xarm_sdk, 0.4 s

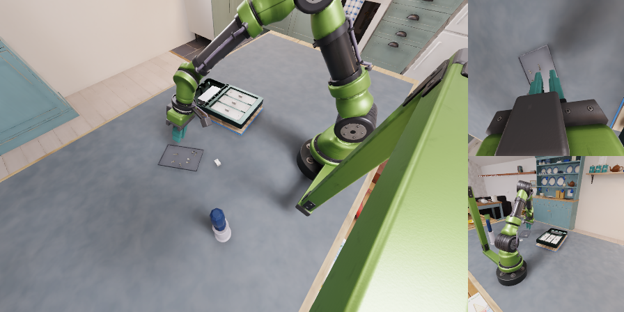R 427 294 76, 18 31 -93, 37 -90 -23, 16. Camera 27 448 533, 36 -41 -84, -75 -67 0
arm.set_servo_cartesian([427.0, 293.8, 76.4, -166.0, -16.2, 18.2])
arm.set_gripper_position(146)

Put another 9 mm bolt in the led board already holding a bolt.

arm.set_servo_cartesian([414.6, 349.4, 63.9, -174.8, -24.0, 48.5])
